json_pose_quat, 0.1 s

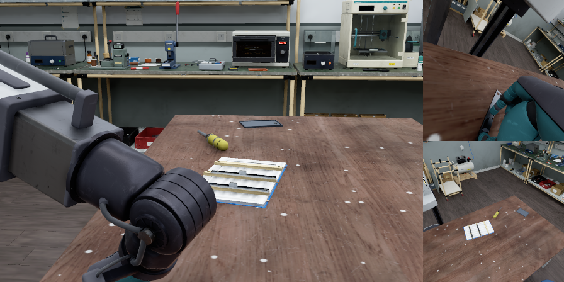R 442 -123 777, 0 1 -100, -75 67 0, 16, tips 15 23 122, 15 71 123, 7 36 87, -8 31 79, -18 32 71. Base. Camera 616 -612 1165, -10 96 -26, 99 10 0
{"arm": {"position": [0.442, -0.123, 0.777], "rotation": [0.003, -0.409, 0.913, 0.001], "gripper": 0.016, "thumb": [0.015, 0.023, 0.122], "index": [0.015, 0.071, 0.123], "middle": [0.007, 0.036, 0.087], "ring": [-0.008, 0.031, 0.079], "little": [-0.018, 0.032, 0.071]}, "base": [0.000, 0.000, 0.000]}

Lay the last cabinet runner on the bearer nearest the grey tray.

{"arm": {"position": [0.442, -0.123, 0.775], "rotation": [-0.001, -0.409, 0.913, 0.000], "gripper": 0.015, "ring": [-0.009, 0.031, 0.078]}}
